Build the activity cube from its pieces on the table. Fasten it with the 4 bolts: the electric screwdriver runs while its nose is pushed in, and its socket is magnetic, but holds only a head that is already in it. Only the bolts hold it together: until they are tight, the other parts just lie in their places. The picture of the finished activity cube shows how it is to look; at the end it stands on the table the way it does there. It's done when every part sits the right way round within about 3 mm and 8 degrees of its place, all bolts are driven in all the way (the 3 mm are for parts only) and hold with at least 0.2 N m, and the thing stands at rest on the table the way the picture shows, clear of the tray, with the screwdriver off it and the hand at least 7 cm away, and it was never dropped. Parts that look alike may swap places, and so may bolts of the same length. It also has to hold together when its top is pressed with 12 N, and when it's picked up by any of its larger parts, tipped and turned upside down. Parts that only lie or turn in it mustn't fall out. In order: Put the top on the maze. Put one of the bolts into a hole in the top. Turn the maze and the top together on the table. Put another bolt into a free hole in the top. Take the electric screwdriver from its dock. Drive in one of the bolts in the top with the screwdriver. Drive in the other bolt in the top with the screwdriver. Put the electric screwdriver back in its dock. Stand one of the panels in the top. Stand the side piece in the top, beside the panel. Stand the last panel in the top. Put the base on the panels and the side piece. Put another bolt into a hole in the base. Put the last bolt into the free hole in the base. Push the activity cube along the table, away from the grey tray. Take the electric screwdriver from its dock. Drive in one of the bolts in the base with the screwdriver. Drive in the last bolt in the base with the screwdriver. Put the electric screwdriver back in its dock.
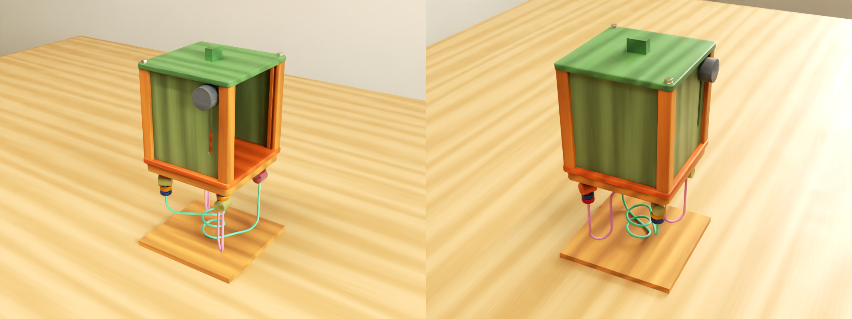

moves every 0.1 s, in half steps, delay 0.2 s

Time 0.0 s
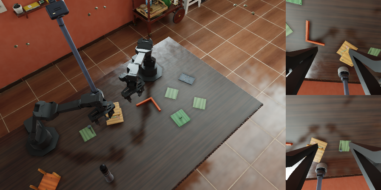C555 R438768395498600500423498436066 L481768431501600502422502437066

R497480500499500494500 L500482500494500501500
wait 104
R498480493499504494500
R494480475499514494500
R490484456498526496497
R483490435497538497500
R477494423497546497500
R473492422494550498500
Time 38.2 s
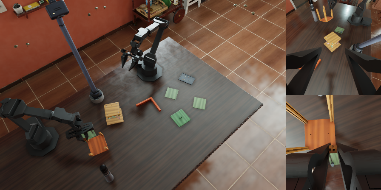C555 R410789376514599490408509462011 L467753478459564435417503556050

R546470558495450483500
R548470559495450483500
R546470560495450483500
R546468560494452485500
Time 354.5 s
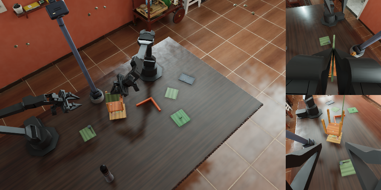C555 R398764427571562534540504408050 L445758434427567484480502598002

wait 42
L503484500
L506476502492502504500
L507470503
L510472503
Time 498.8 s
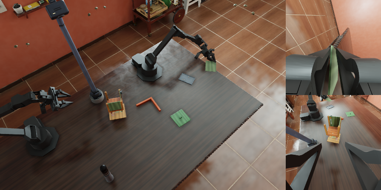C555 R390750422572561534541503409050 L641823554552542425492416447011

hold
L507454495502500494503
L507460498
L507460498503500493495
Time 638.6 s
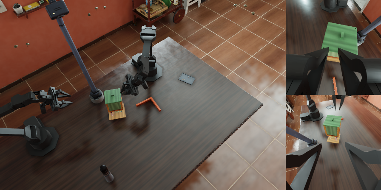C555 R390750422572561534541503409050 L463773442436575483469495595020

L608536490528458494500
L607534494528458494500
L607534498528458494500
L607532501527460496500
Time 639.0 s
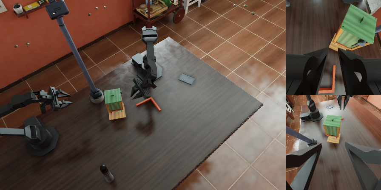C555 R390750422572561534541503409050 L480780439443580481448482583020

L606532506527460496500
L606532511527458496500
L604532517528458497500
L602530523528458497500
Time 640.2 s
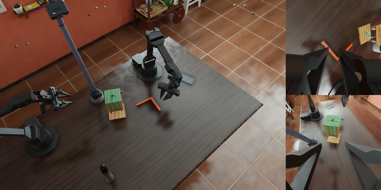C555 R390750422572561534541503409050 L527796449458590488410461517020

L580524560527456501500
L578524566527456501500
L574522567527458501500
L573520569527458501500
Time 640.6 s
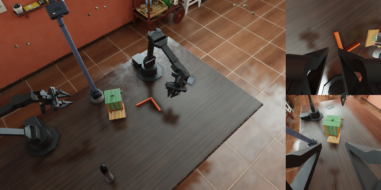C555 R390750422572561534541503409050 L540801458460591493409460489020

L568518568527458501500
L564516570527458501500
L562516573527458501500
L559518576526458503500
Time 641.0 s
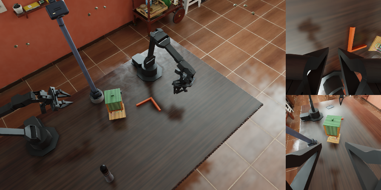C555 R390750422572561534541503409050 L550804467460592497414462466020

L557518579526456503500
L554518580526456503500
L550516581527456504500
L545514585527458504500
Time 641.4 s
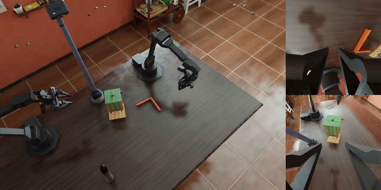C555 R390750422572561534541503409050 L560808480459591502427468439020

L541512587527458504500
L537512589527458504500
L534512589528458507500
L528512589528458507500
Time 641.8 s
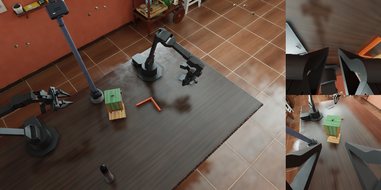C555 R390750422572561534541503409050 L567811493456590506444478420020

L523510590528458507500
L518510589528458507500
L513518580526464506500
L510530564522470505500
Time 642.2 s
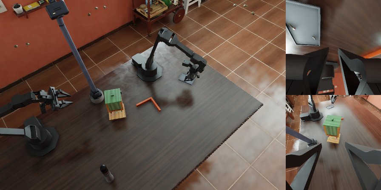C555 R390750422572561534541503409050 L572813506451587509465490407020

L506536541514482501500
L502538520507494501500
L499528507
L500516503
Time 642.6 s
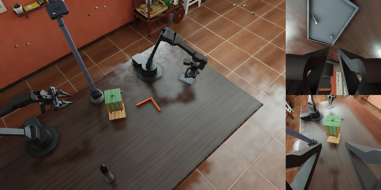C555 R390750422572561534541503409050 L573818516447584510480499402020

hold
hold
hold
hold
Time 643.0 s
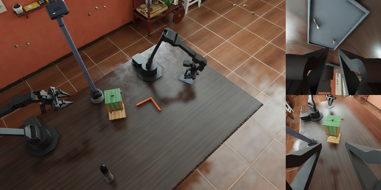C555 R390750422572561534541503409050 L573822517447584511480500402020

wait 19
L501500498500500497496
L503508497500498497500
L503516497500496497494
L503520497
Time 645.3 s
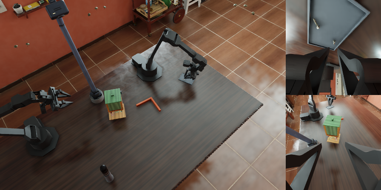C555 R390750422572561534541503409050 L573822517447584511480500402016

L503518497498496499500
hold
hold
hold
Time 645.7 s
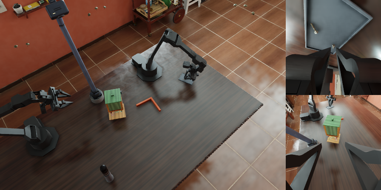C555 R390750422572561534541503409050 L573825516447584510481500402011

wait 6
L502498501
L502502501
L502506501
L500508500
L502508501
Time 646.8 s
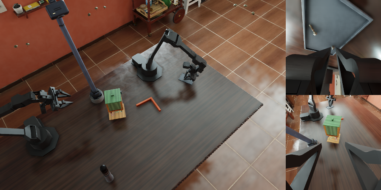C555 R390750422572561534541503409050 L573826516447584510481500402011

L502508501
L502506501
hold
hold
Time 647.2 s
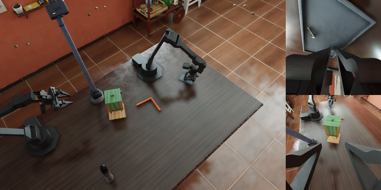C555 R390750422572561534541503409050 L573828516447584510481500402011

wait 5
L502500501500498500489
hold
hold
hold
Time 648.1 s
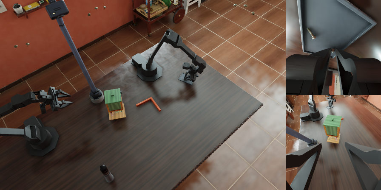C555 R390750422572561534541503409050 L573828516447584510481500402006

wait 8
L502498501
L507484501501498496500
L513466500501498493500
L514450498
L515436497499500492500
L515436497
L513444497498500493500
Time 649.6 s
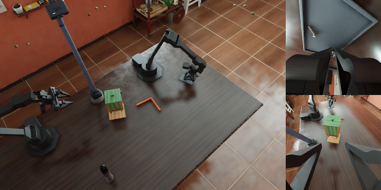C555 R390750422572561534541503409050 L573826516446584511482501402006

L513458497
hold
hold
hold
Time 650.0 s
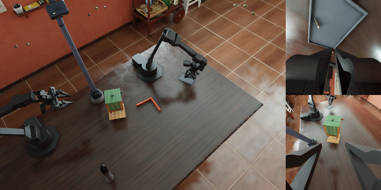C555 R390750422572561534541503409050 L573820516447584511481501402006

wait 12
L508480491496502492500
L500484472493512489500
L494482447488522486500
L492476417484534482500
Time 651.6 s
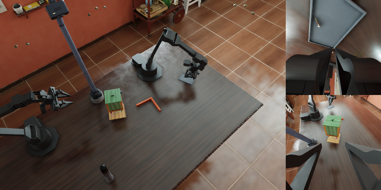C555 R390750422572561534541503409050 L573820516447584511481500402006

L490468397480540477500
L488462388479544475500
L485458385476544473500
L481456387476544473500
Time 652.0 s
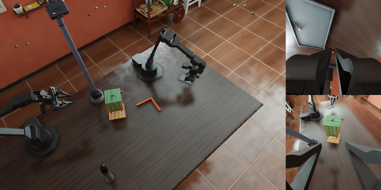C555 R390750422572561534541503409050 L571818505455588513465496406006

L477452389473542473500
L470450391472542475500
L461448392470542476500
L454446394470544476500
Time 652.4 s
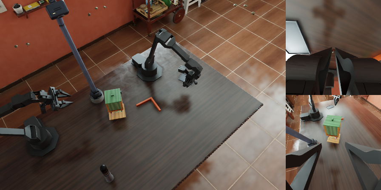C555 R390750422572561534541503409050 L567815489468594512444491418006

L446444395469544478500
L439444397468544479500
L431442398469542481500
L424440400468542482500
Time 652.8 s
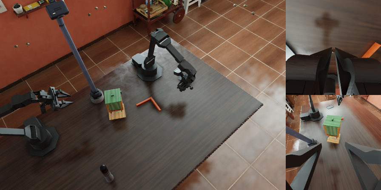C555 R390750422572561534541503409050 L558809471480598505423488437006

L417436402467544484500
L412432406466544485500
L408430410466544485500
L403426417464542487500
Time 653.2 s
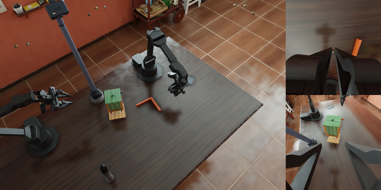C555 R390750422572561534541503409050 L545803457487599495410486458006

L396424422464542487500
L393422429463542488500
L387422437463544491500
L383422444462544493500
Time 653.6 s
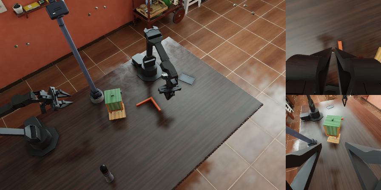C555 R390750422572561534541503409050 L529796446490598483403487482006

L380420452461544494500
L375418461461542494500
L370416470461542497500
L366414482463542498500
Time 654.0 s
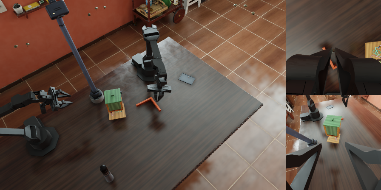C555 R390750422572561534541503409050 L511788439487595471401489507006

L364414491463544501500
L363412498463544501500
L364410503462542503500
L363408510463542504500
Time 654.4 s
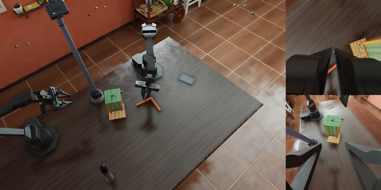C555 R390750422572561534541503409050 L490779437480589460405493531006

L368408517462540506500
L377412519464538507500
L396430514468532508500
L423466500
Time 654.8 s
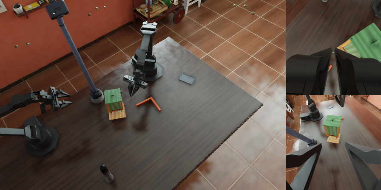C555 R390750422572561534541503409050 L472771439470583453413497550006

L449498484486510504500
L469518475
L477530471499500502500
L483526473
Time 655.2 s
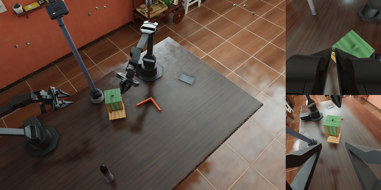C555 R390750422572561534541503409050 L460769439463578449419500559006

L484516479
hold
L491494492495500503500
hold
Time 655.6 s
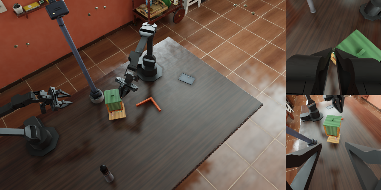C555 R390750422572561534541503409050 L458774436464579450419500559006

hold
hold
hold
hold
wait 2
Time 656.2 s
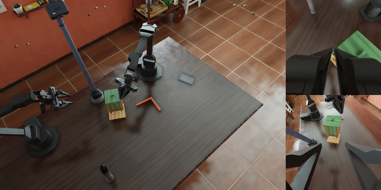C555 R390750422572561534541503409050 L458774435463578449419500558006

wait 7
L494490501
L493490502
hold
L493490502
hold
hold
hold
hold
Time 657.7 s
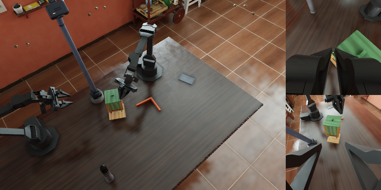C555 R390750422572561534541503409050 L458775435463578449419500559006

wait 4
L494490501
L494492501
hold
L495492503
L495492503
L493492502
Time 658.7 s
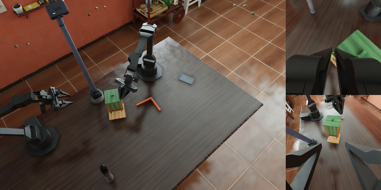C555 R390750422572561534541503409050 L458775435463578449419500558006

L491484498
L491480495
L491478492
L489478491
L489478491496500502500
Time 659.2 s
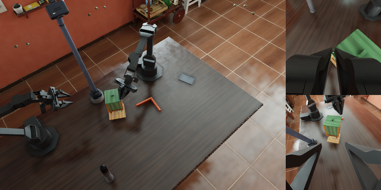C555 R390750422572561534541503409050 L457776435463578449419500559006

L491480495
L497482500
L502482504
L505484504
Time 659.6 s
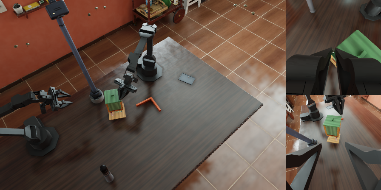C555 R390750422572561534541503409050 L457776435464578450419500559006

L505486504
L504488501
L503488500
hold
hold
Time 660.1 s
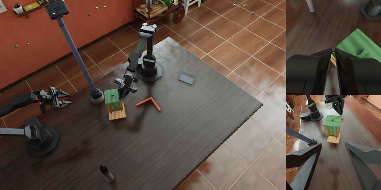C555 R390750422572561534541503409050 L457776435463578450419500559006

hold
hold
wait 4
L503482497496500502514
L503482497496500502507
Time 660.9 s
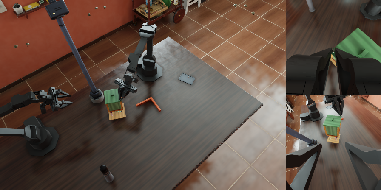C555 R390750422572561534541503409050 L457777435463578450419499559006

hold
L503482497
hold
hold
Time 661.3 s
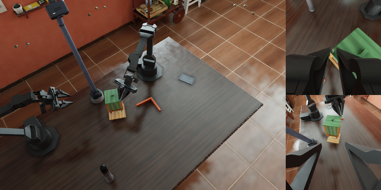C555 R390750422572561534541503409050 L457777436463579450419499559013

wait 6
L503480497
L505468497492498504500
L507454498
L515448507
L524448522
L530446529493498502500
L531452538
L526458534
